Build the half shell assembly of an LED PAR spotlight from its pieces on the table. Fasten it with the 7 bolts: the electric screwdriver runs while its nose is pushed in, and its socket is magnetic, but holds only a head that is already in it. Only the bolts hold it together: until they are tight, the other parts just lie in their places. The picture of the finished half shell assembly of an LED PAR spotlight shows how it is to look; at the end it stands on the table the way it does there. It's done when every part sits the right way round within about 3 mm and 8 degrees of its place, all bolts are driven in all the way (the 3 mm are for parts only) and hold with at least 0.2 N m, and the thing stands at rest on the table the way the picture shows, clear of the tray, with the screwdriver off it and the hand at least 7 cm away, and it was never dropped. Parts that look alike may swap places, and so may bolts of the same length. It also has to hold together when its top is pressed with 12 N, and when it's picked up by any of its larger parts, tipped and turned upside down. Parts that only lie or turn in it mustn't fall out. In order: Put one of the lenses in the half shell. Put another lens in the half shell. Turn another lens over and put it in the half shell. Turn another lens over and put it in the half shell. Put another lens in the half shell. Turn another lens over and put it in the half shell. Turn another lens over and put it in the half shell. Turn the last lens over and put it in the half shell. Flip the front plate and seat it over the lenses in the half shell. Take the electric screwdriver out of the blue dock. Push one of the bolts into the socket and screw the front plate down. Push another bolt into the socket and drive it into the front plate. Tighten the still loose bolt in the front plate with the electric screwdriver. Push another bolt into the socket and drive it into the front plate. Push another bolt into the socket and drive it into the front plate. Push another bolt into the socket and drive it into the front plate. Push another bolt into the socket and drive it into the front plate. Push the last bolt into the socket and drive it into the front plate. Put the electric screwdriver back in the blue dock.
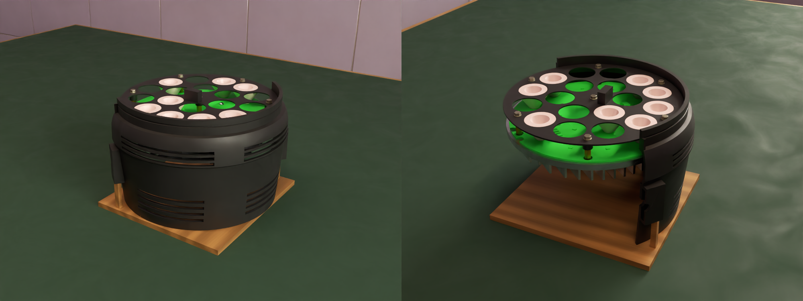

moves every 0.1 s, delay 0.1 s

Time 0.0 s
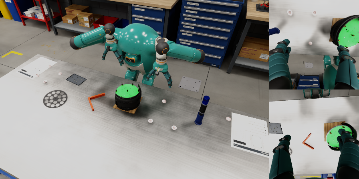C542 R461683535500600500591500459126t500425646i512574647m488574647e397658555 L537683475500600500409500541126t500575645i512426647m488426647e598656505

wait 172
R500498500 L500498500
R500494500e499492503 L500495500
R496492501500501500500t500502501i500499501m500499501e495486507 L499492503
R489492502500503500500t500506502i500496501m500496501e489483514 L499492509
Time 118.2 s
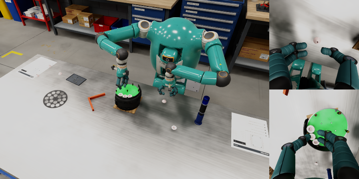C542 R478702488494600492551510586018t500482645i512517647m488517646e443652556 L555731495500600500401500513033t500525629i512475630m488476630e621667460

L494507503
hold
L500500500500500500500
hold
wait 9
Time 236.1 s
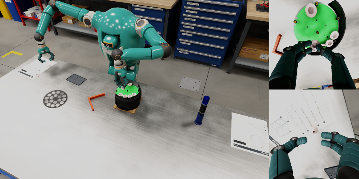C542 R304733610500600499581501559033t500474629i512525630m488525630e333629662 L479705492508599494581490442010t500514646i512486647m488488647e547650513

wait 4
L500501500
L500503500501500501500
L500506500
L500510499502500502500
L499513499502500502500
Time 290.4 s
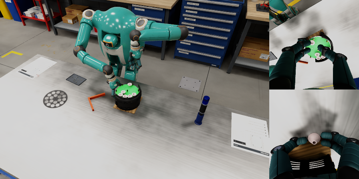C542 R472747513532594488557491582033t500474629i512524630m488524631e395683566 L501685516500600500562500422018t500518645i512483647m488483647e574630533

Rt500505500
R499501500i500495500m500495500
Rt500503500i500495500m500495500
Rt500498500i500499500m500495500
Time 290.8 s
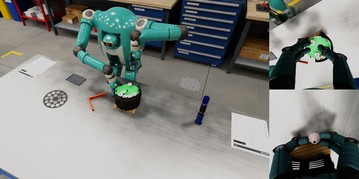C542 R472747513533594488557491582024t500478630i512521631m488519631e395683566 L501685516500600500562500422018t500518645i512483647m488483647e574630533

Rt500499500m500499500
Rt500501499i500498499m500499499
Rt500503498
Rt500504498i500497499m500497498
Rm500497499
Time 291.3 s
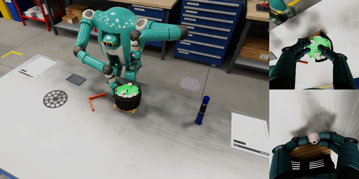C542 R472747513532594488557491582023t500479629i512520630m488518630e395683566 L501685516500600500562500422018t500518645i512483647m488483647e574630533

Rt500502500
Rt500502500i500497500e503509504
hold
R500498501
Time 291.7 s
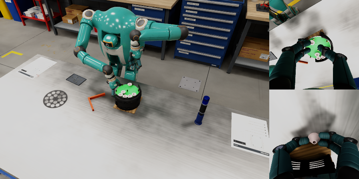C542 R471747513532594488557491582021t500480629i512519630m488517630e396685568 L501685516500600500562500422018t500518645i512483647m488483647e574630533

R498494501m500498499
R498494500t500503499i500497499m500497499
Ri500497499
Rt500504499m500497499
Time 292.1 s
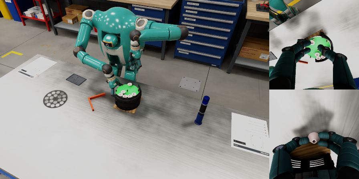C542 R471745513532594488557491582021t500480629i512518631m488516630e394684567 L501685516500600500562500422018t500518645i512483647m488483647e574630534

Ri500496499m500496499
Rt500505498i500495498
Rm500495498
Rt500506498
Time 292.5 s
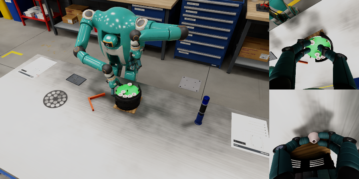C542 R471745513532594488557491582020t500480629i512518631m488516631e395684567 L501685516500600500562500422018t500518645i512483647m488483647e574630534

hold
hold
hold
hold
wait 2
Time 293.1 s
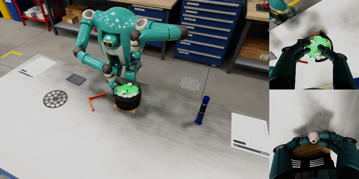C542 R471745513532594488557491582020t500480630i512518631m488516631e395684567 L501685516500600500562500422018t500518645i512483647m488483647e574630534

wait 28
R500499501
R498497501
R496495501
R494492503
R490488505
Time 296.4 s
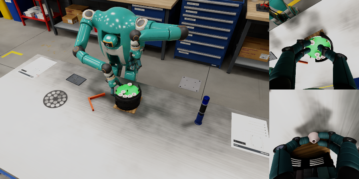C542 R469743514532594488557491582020t500480630i512518631m488516631e392684568 L501685516500600500562500422018t500518645i512483647m488483647e574630534

R485483508
R481478511
R478474513
R478473514
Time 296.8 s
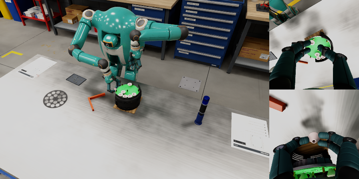C542 R462734518532594487557491582020t500480630i512518631m488516631e382681569 L501685516499600500562500422018t500518645i512483647m488483647e574630534

R480476513
R483479511
R488485508
R492491505
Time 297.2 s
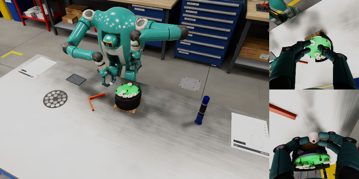C542 R455725522532594487557491582020t500480630i512518631m488516631e375678571 L501685516499600500562500422018t500518645i512483647m488483647e574630534

hold
R499499501
hold
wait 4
R501498501500500498500 L499500501501499501500
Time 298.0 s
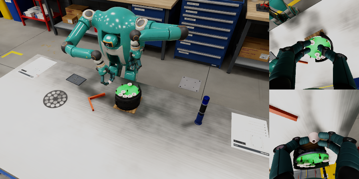C542 R453724523532594488557491582020t500480630i512518631m488516631e372677572 L501685516500600500562500422018t500518645i512483647m488483647e574630534

R502493504501499495500 L495501502502497503500
R503485509502497490500 L488501503505493508500
R504476514502496483500 L480501506509489513500
R504469517502496477500 L473501508513485518500
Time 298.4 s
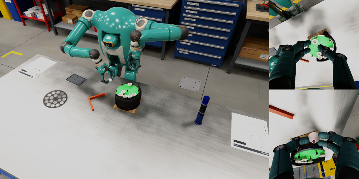C542 R455718527546588491552481583020t500480630i512518631m488516631e368679575 L496685518488599507569513428018t500518645i512483647m488483647e574631534

R503465519501496473500 L467501510516483521500
R499464518499497472500 L465502511519481522500
R493464515497499471500 L464503511521481522500
R487467513494501472500 L464503510523483521500
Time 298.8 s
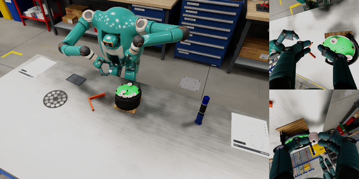C542 R455701534578563493537464585020t500480630i512518631m488516631e359688588 L480686522454586524574551457018t500518645i512483647m488483647e576633536

R481470511493504472500 L464503511525484520500
R474474509491507473500i500494497 L464503511526485519500e497521494
R468480508489510475500m500496499 L464503511527487518500
R464488508489512478500 L463504511528489518500
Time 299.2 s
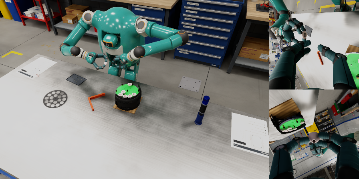C542 R447690538593531481531462587019t500480630i512518631m488516631e354697604 L466686527430561537563577492018t500518645i512483647m488483647e576640534

R463496507490513481500t500504497i500496498m500497499 L462505512529490518500
R469500505491512485500t500503498i500497499m500498499 L463503512528493516500
R477502503494509490500 L466503511525495514500
R486502502497505495500t500504498 L470503511520497511500
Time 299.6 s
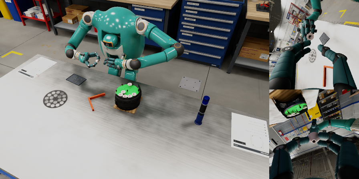C542 R431688540592502461538465586019t500480630i512517630m488515631e358711631 L447687532413520545539584538018t500518645i512483647m488483647e569664529

R494502501499502498500 L474502511514498507500
L480501509507499504500
L488500505
L494500503
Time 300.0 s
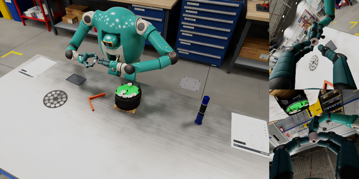C542 R430688540591500459539465586019t500480630i512517631m488516631e359712633 L439687536411507545532581550018t500518645i512483647m488483647e563674528

hold
hold
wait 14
L499500500
L497501501
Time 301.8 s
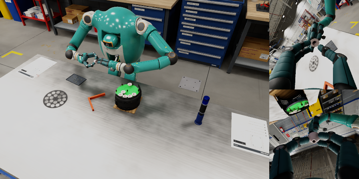C542 R430688540591501459538465586019t500480630i512517631m488516631e359712633 L438687536411507545532581550018t500518645i512483647m488483647e562674528

L495502502501500501500
L493503504
L491503505501501501500
L492502504501501502500
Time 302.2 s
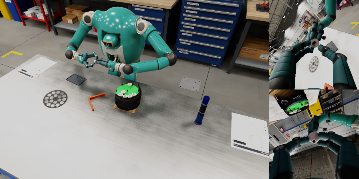C542 R430688540591501459538465586019t500480630i512517631m488516631e359712633 L436688537411506546531581550018t500518645i512483647m488483647e559677527

L495501502
L498501501
L499500501
hold
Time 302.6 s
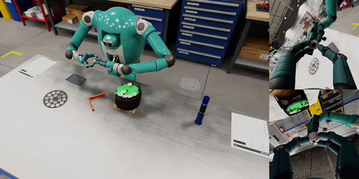C542 R430688540591501459538465586019t500480630i512517631m488516631e359712633 L434688538411504546530581551018t500518645i512483647m488483647e558678527

hold
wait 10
L499500500
L498500500
L498500500
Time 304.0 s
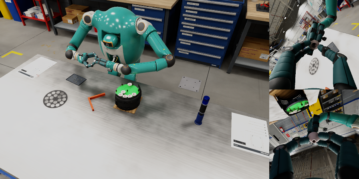C542 R430688540591501459538465586019t500480630i512517631m488516631e359712633 L433688538411504546530581551018t500518645i512483647m488483647e558678527

Rm500498500 L498500500
L498500501
L498500501
L500500500
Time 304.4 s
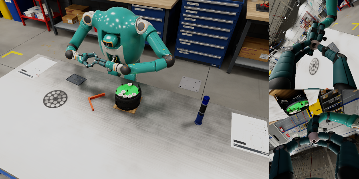C542 R430688540591500459538465586019t500480630i512518631m488516631e359712633 L433688539411504546530581551018t500518645i512483647m488483647e557678526

hold
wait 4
Rm500498499
hold
Lt500496500m500504500
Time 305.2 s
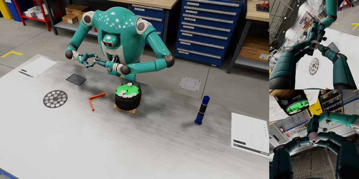C542 R430688540591501459538465586019t500480630i512518631m488516631e359712633 L433688538411504546530581551018t500518645i512483647m488483647e557678527

Lm500505500
Lt500495500m500505500
Lt500495500m500505500
Lt500499500i500501500m500501500
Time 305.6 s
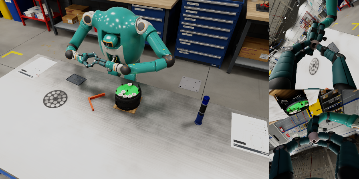C542 R430688540591501459538465586019t500480629i512518631m488516631e359712633 L433688538411504546530581551013t500514646i512483647m488486647e557678527

Lt500498498i500503499m500504498
Lt500497498i500504499
hold
hold
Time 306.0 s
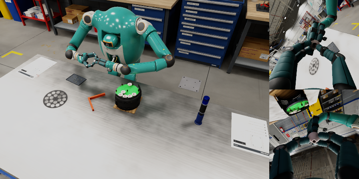C542 R430688540591501459538465586020t500480629i512518631m488516631e359712633 L433688538411504546530581551011t500514645i512485646m488487647e557678527

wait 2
Rt500502499
Rt500501500i500499500m500499500
Rt500499500i500501500m500501500
Rt500498500i500502500m500502500
Rt500496500i500504500m500504500
Rt500495500i500505500m500505500
Rt500493501i500506500m500509500
Ri500504500m500506500
Rt500496501i500502500
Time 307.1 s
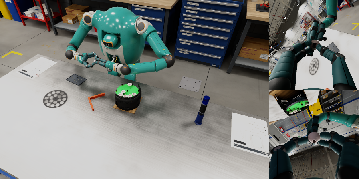C542 R430688540591500459538465586032t500474629i512524631m488523631e359712633 L433688538411504546530581551011t500514645i512485646m488487646e557678527

hold
Rt500502500 L500500500
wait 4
Rt500502499
hold
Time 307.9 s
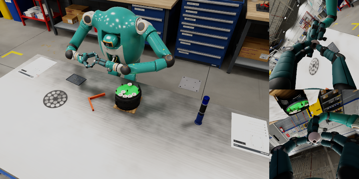C542 R430688540591501459538465586033t500474629i512525631m488525631e359712633 L433688539411504546530581551011t500514645i512485646m488487646e557678527

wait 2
R496500502 L503500498499500499500
R491501504 L508498495497500498500
R482503506503500502500 L515495490493501495500
R473505509506500504500t500499501 L521493486488501490500
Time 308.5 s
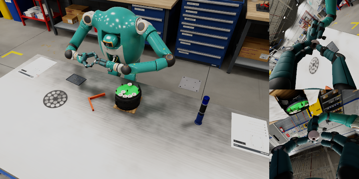C542 R427688542591501459539465585033t500475629i512525631m488525631e357711635 L435688537412507546532582548011t500514645i512485646m488487646e560673526

R462508511509501506500 L526489481482502485500
R455512512512501508500t500499500 L529487479477504481500
R451514513515501510500e471469517 L530487477474506478500
R451515513516502511500 L529490476474507477500
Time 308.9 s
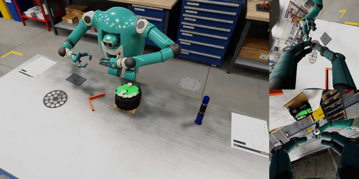C542 R413692545590514459543458580033t500474630i512525631m488525631e350704641 L445684530417535544549583527011t500514645i512485646m488487646e565654524

R450515512516503511500 L527499477475508476500
R450515512516503511500e479466511 L525508478475509475500
R451515512516503512500 L523517480477510475500
R450515511515504512500 L521524483478511474500
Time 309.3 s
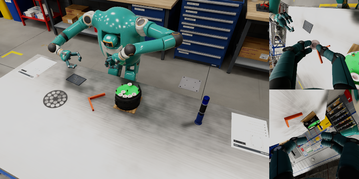C542 R388700552583540462555448565034t500474629i512525631m488525631e338687648 L459686519446579528579559487011t500514645i512485646m488487646e562635523

R450516511515505512500 L520529484479513473500
R451516512515506512500 L519528484480513473500
R451516512515506512500e489472503 L518526485483512475500
R451517512515506512500 L516524487486512477500
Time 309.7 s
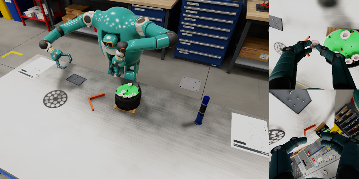C542 R367707557572562468569446548034t500474629i512525631m488525631e333675650 L469698511484598508590517460011t500514645i512485646m488487646e551634516

R450516511514507513500 L512519491490509482500
R451516511513508513500 L507512494493506488500
R451516512513508513500 L503506497496503494500
R451516512513508513500
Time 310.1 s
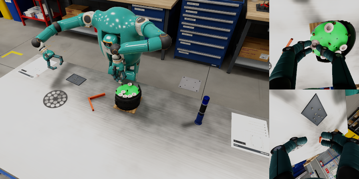C542 R345715562555579475582452530034t500474629i512525631m488525631e330668648 L474704507508600495586491449011t500514645i512485646m488487646e544635513

R451515512512509514500
R452515512511509514500
R452515512511510515500
R451516512511510515500
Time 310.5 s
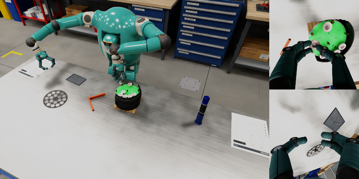C542 R323722567536592484593466511034t500474629i512525631m488525631e329664645 L474705507508599494585490449011t500514645i512485646m488487646e543635513

R451517512510510515500
R452517511509510515500e499497488
R455515510508509514500
R460513509507508513500
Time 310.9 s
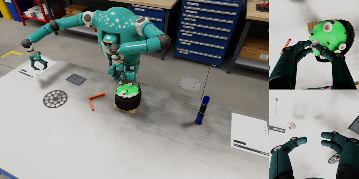C542 R301729572513599494599486493034t500474629i512525631m488525631e329663640 L474705507508599494585490449011t500514645i512485646m488487646e543635513

R470512507505506510500 L501501500
R481508504503504507500
R490504502
R497501500500501502500
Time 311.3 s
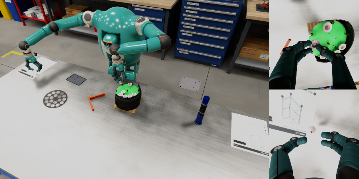C542 R289733575501600500599499484034t500474629i512525631m488525631e329665637 L474705507508600494585490449011t500514645i512485646m488487646e544635513

hold
hold
hold
hold
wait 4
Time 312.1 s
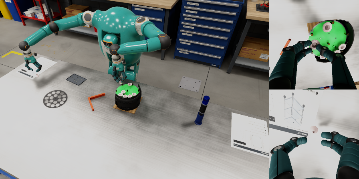C542 R289733575500600500599500484034t500474629i512525631m488525631e329665637 L474705507508600494585490449011t500514645i512485646m488487646e544635513

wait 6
L500503500501500499500
L499506500
L499510499501500499500
L499513499
L500514500
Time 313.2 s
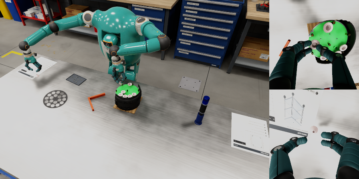C542 R289733575500600500599500484034t500474629i512525631m488525631e329665637 L474708506509599496585490449011t500514645i512485646m488487646e542637513

L500513500
L500509500
L500506500
L500504500
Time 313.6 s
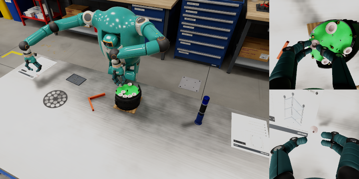C542 R289733575500600500599500484034t500474629i512525631m488525631e329665637 L474713506509599496585490449011t500514645i512485646m488487646e542640512

hold
L500500500
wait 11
L500501500
hold
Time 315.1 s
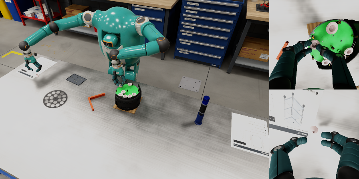C542 R289733575500600500599500484034t500474629i512525631m488525631e329665637 L474713506509599496585490449011t500514645i512485646m488487646e542640512

L500501500
L500501500
L500502500
L500502500
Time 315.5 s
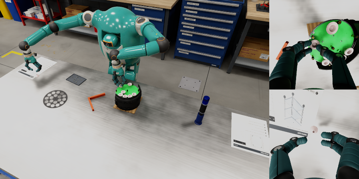C542 R289733575500600500599500484034t500474629i512525631m488525631e329665637 L474714506509599496585490449011t500514645i512485646m488487646e542640512

L500500500
hold
hold
hold
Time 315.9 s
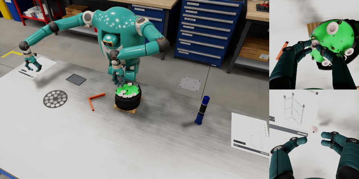C542 R289733575500600500599500484034t500474629i512525631m488525631e329665637 L474714506509599496585490449010t500514645i512485646m488487646e542640512

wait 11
Lt500497499i500501499
Lt500499500i500500499m500500499
Lt500502500i500499500m500497500
Lt500504501i500498501m500496501
Lt500504500m500496501
